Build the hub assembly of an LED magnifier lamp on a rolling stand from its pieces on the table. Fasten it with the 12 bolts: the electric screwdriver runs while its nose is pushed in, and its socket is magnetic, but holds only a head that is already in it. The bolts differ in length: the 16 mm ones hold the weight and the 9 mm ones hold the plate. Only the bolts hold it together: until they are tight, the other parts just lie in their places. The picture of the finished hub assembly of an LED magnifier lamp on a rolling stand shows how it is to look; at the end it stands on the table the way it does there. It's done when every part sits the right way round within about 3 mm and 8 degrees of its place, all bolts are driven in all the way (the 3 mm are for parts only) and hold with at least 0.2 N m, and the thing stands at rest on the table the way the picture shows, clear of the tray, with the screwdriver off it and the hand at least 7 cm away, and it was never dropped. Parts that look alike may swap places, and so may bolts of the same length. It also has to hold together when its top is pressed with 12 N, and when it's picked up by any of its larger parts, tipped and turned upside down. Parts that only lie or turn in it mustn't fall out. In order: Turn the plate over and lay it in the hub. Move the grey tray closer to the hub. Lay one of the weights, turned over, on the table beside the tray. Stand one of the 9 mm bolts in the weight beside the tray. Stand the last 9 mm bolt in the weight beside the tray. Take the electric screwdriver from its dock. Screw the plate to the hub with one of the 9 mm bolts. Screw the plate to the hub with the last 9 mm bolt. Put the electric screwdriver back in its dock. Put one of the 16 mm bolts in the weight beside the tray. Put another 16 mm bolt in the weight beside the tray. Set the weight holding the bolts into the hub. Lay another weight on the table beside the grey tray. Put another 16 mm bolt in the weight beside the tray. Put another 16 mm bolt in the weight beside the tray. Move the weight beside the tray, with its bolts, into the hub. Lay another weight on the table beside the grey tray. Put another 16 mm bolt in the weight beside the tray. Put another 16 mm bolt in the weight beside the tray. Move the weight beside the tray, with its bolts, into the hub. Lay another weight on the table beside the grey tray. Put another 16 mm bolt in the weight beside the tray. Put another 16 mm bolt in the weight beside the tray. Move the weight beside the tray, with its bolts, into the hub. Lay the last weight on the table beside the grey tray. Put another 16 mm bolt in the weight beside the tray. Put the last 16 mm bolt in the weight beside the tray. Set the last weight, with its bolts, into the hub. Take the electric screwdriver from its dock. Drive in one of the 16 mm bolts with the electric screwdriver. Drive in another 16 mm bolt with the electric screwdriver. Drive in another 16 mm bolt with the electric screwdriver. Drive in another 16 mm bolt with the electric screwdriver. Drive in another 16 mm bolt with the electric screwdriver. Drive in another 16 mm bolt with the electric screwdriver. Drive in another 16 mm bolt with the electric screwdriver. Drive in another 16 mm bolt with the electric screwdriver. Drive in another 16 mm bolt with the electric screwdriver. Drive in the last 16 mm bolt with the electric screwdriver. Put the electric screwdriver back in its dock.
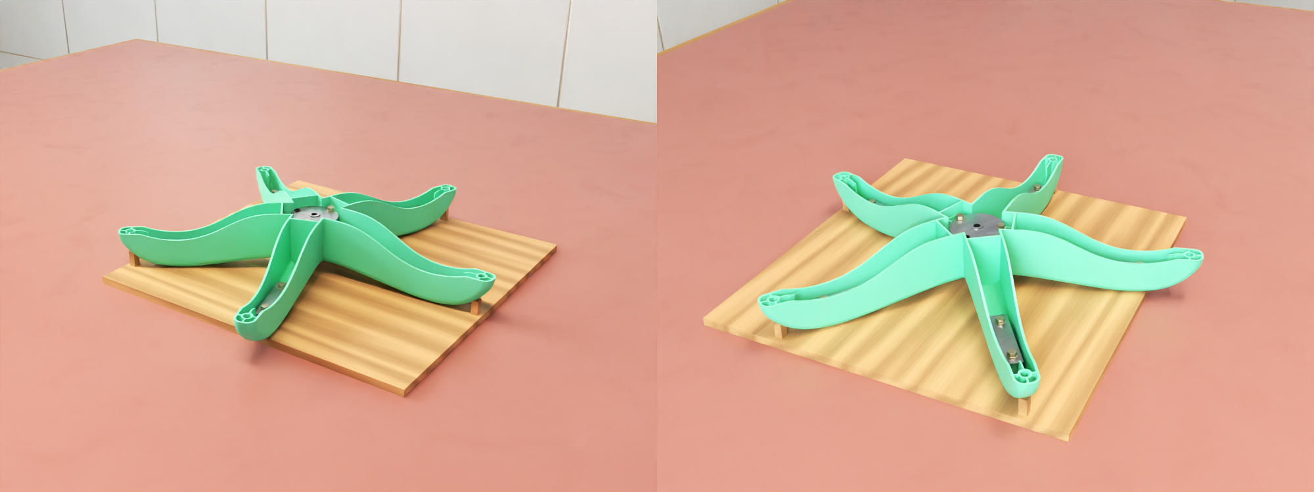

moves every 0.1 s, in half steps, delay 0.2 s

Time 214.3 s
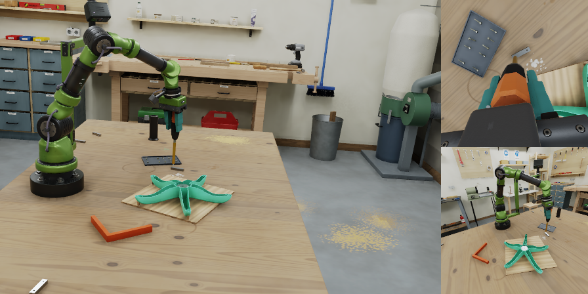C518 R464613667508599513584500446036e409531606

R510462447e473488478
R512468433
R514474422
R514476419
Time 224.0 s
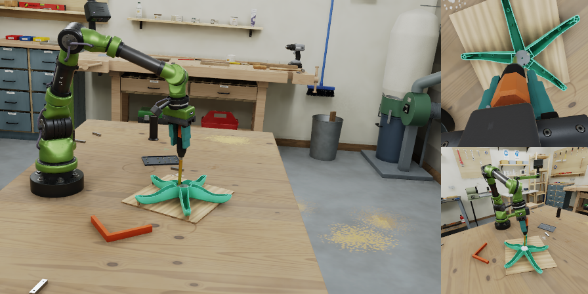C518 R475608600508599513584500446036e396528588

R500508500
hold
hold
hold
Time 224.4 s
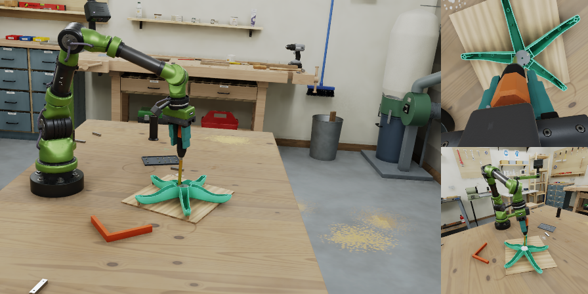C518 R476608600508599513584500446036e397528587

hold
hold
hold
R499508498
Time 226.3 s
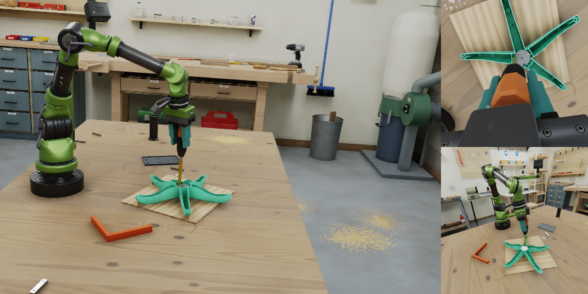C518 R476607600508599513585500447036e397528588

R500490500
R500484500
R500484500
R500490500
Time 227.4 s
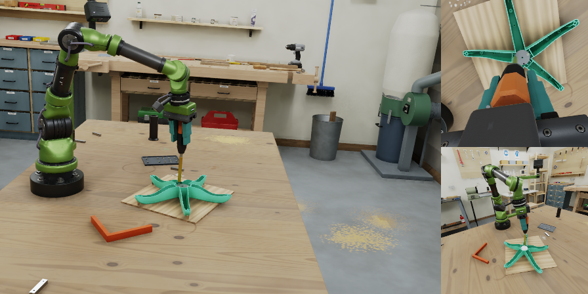C518 R476605600507599513587501450036e396528588

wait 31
R500494500
R500488500500498497500
R503478508
R507470520502500499500
R512464539
R514464555502502499500
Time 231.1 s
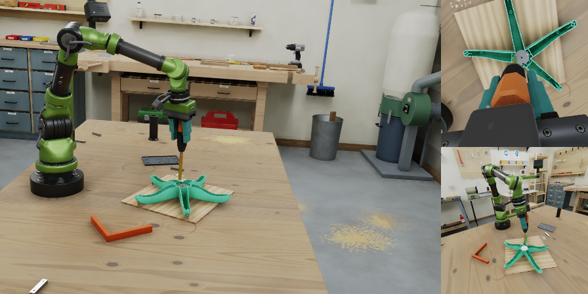C518 R476601602508599514587500451036e396528589

R510468570503502498500
R503470580506502498500
R496472588506502498500
R490476590505502496500
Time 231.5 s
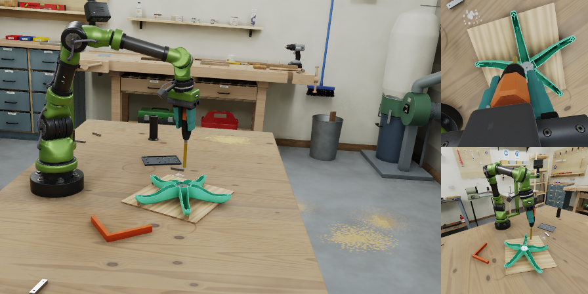C518 R478595612509598515587500450036e397527591

R484478592505502496500
R478480591506502498500
R473482588506502498500
R470482587505502496500
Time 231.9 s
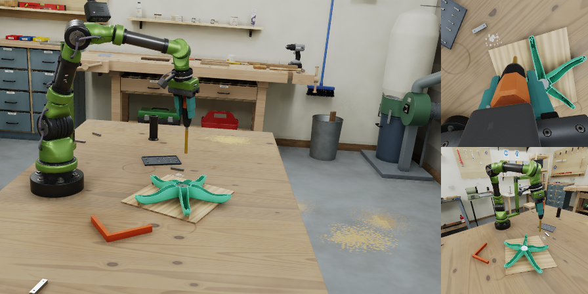C518 R476590632511598518586500448036e396526597

R466484585505502496500
R462484583
R461486584503502498500
R460488583505502496500e497498512
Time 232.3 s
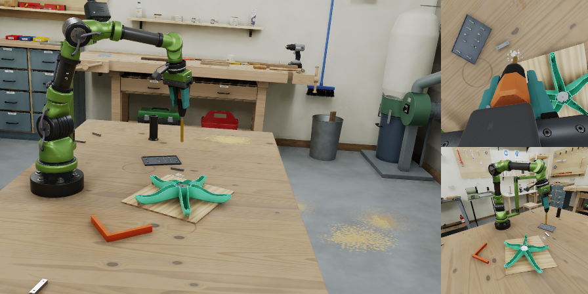C518 R470586652514597521585500447036e394525602

R464490582506502498500
R470492583506502498500
R475494586505500496500
R479496586505502496500
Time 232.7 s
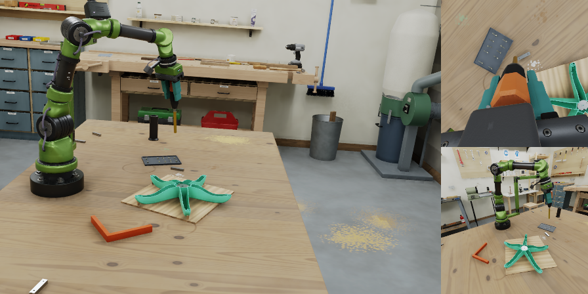C518 R461584670516596524584500445036e394525606

R482498586
R482498586504500499500
R479498586506500498500
R476500585505502496500
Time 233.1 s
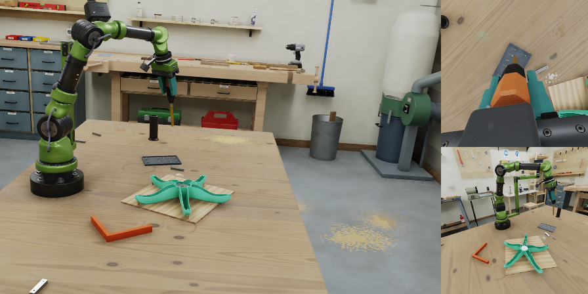C518 R456583690518595526583499444036e401527611

R471502584503502498500
R470502583503500498500
R467502582503500498500
R465500584505502496500
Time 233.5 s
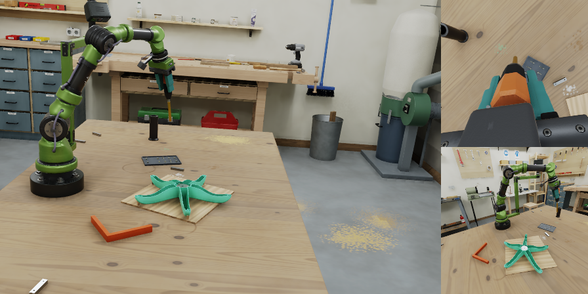C518 R451584709520594528583500444036e408532621

R461502582
R458504581504500499500
R456506578504500499500
R455506576503502498500
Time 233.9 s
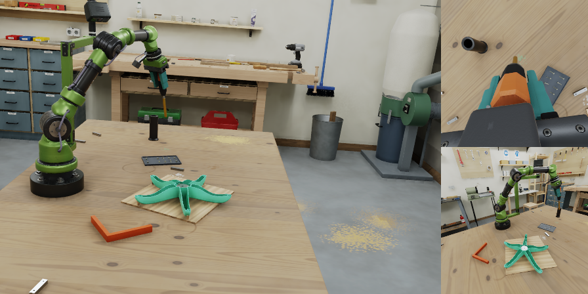C518 R443585727522593530582499443036e410537635

R452508573503502498500
R453512570503500498500
R462516559503500498500
R472520543
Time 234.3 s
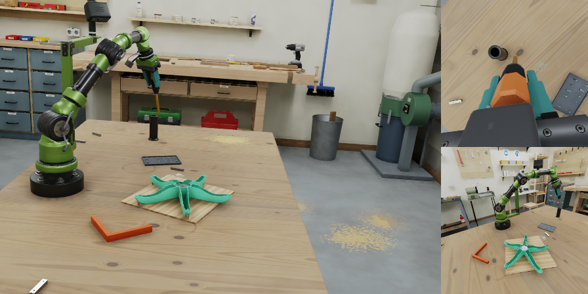C518 R433587745523592531581500442036e407544650

R486522528
R496524515
R503524508502500499500e513510500
R505522506
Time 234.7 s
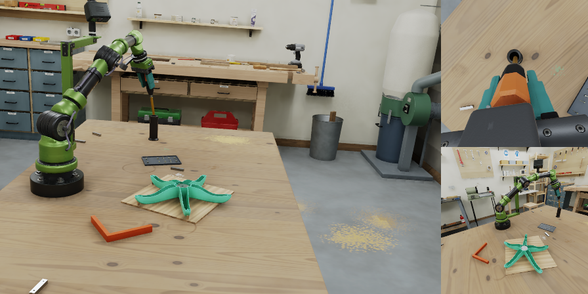C518 R426592755524592532581500442036e403551660

R505516506
R504510505
hold
hold
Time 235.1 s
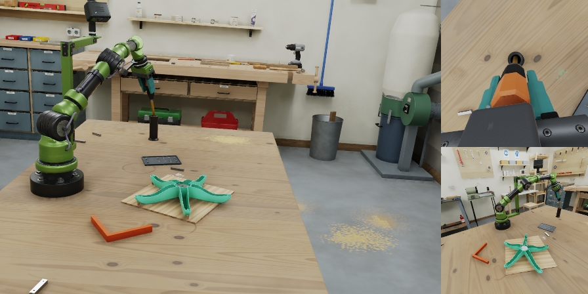C518 R427597757524591533581500442036e405553661

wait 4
R500498500500500500505
R502500503
R505504506
R510506513
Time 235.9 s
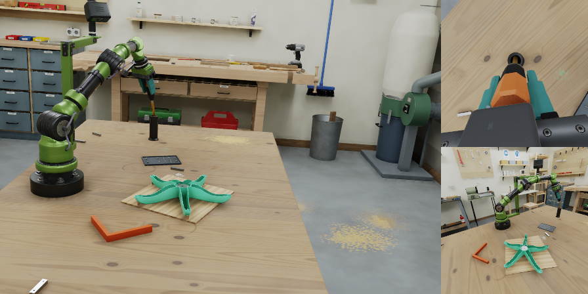C518 R427597757524591533581500442036e405554661

R514508519
R516512521503500498500
R516514521
R512514519
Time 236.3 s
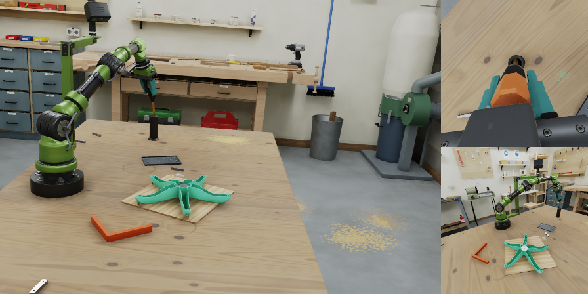C518 R429599759523592532581500442036e404558665

R509518516
R507524512
R506524508
R504526505
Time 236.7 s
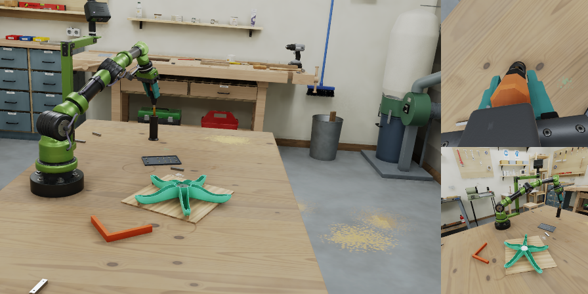C518 R431603763523592532581500442036e403563669

R501526502
R500526503
R500524503
R501524502
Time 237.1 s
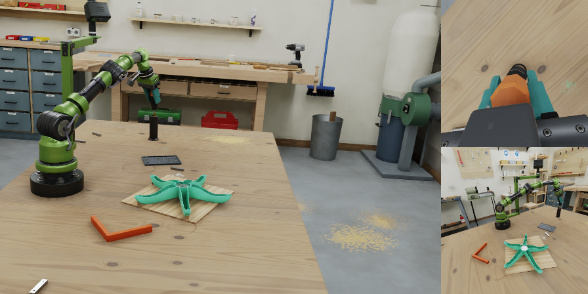C518 R432610763524591533581500442036e405564668

R501520502
R502518503
R502514503
R502510503
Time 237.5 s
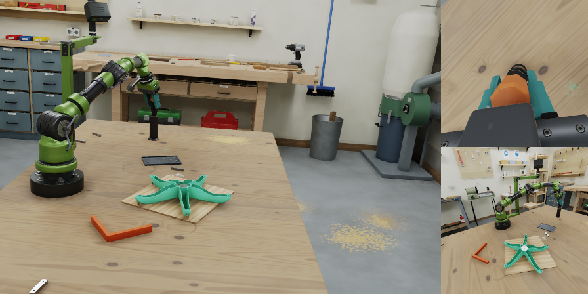C518 R432615764524592533581500442036e407565668

R501508502
hold
hold
hold
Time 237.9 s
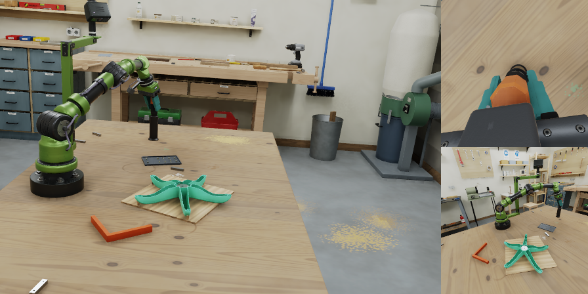C518 R432618764524591533581500442036e407565668

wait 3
R501504504502500499520
hold
hold
R501502502
hold
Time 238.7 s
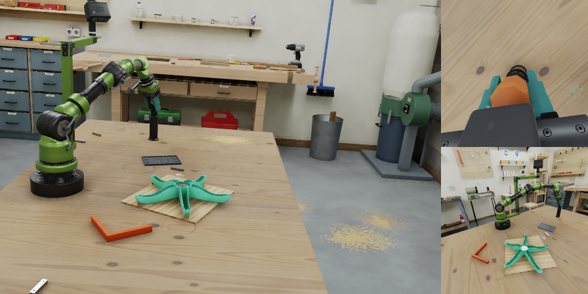C518 R432618764524591533581500442036e407565668

hold
hold
hold
hold
hold
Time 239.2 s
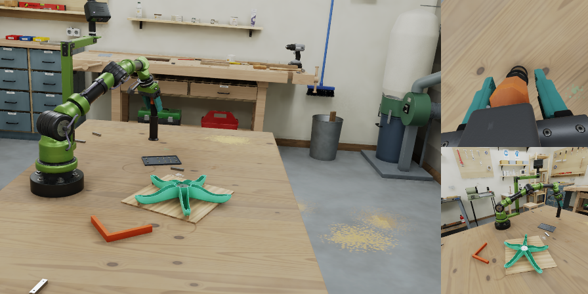C518 R433618764524591533581500442056e407565668

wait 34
R499498498
R498494497
R496484495
R494470492
R492458489502500499500
R492444489505500496500
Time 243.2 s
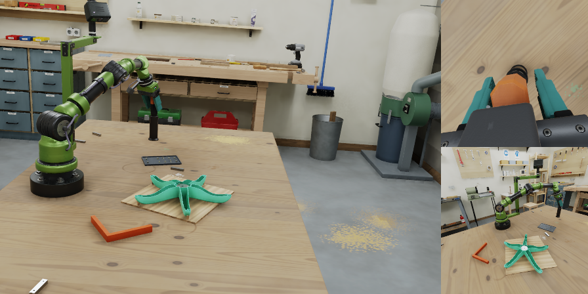C518 R432616764524591533581500442056e407564667

R492436489506500495500
R494438485505498496500
R499446478505494496460
R506466465504488495460e520462453
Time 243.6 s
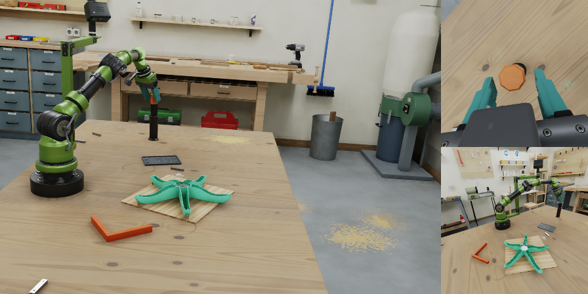C518 R430605761526589536581500442056e406557663

R515488454502484496460
R525510444502476496464
R532528436502470493500
R536538435502470493500
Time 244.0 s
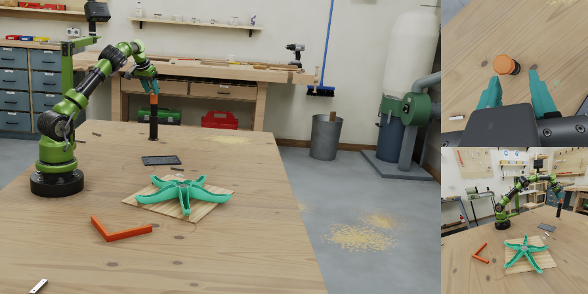C518 R432597754526587541586499448033e409548653

R536542435502470493500
R536546438502470493500
R534548439504472495500
R534552439502472496500
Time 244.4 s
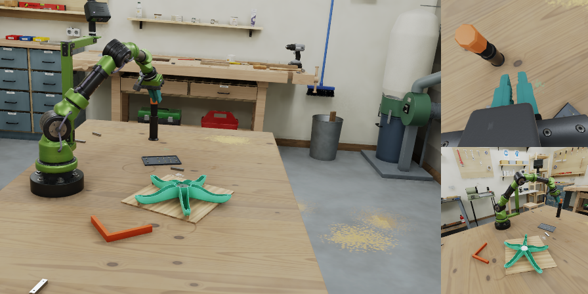C518 R439604739521585548595494469012e417542635

R534552439504472495500e550526437
R533552440505472496500
R533554440505472496500
R533556440505472496500
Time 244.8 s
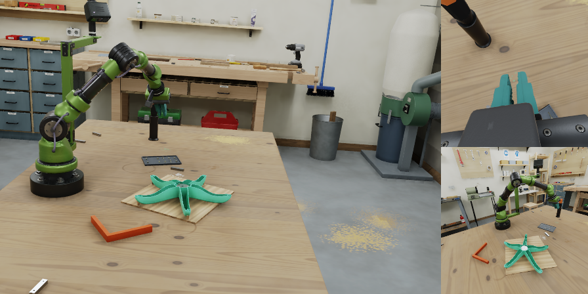C518 R447616726513583554599491491012e427545621

R533556440505474496500
R532556443505474496500
R530558447503474498500
R525558454504478499500
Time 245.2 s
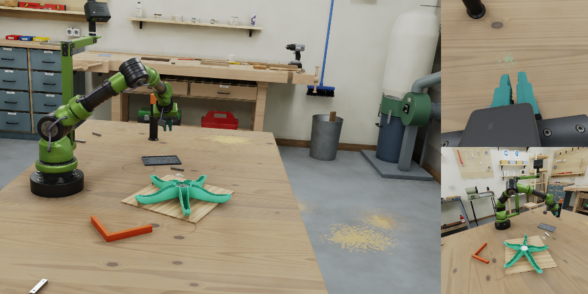C518 R455629711502580560598487514012e439559603

R520556460504482499500
R514550472502488499500
R510540483502492499500
R506526491
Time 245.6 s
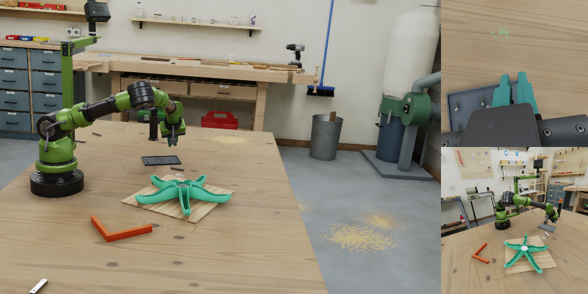C518 R460640702494578562595486528012e444570595

R503514498
R500506500
hold
hold
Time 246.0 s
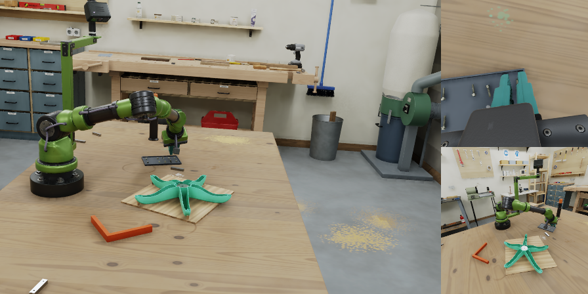C518 R461647700492578563594485531012e446575594

hold
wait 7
R501502502500502500500
R501506502500506500500
R501508502499508498500
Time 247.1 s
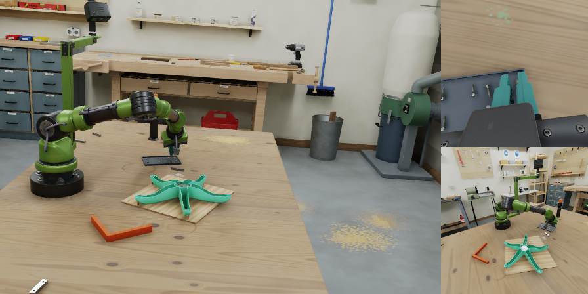C518 R461647700492578562594485531012e446575594

R503510500499508498500
R503512500500506500500
R503514500
R501512502
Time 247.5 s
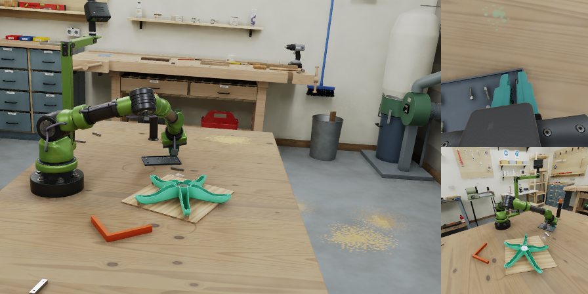C518 R462649700496578562595485526012e446573595

R500508500
hold
hold
hold
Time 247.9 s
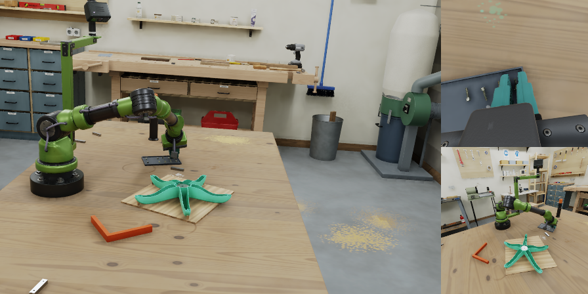C518 R462651700496578563596485525012e446574596

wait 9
R500502500
R500500500498500501489
hold
hold
hold
hold
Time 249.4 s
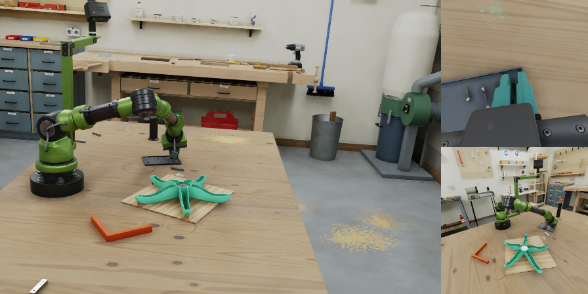C518 R462651700496578562596485525007e446574596

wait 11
R500498500
R500492500
R500484500
R499474498497498500500
R497470492492494496500
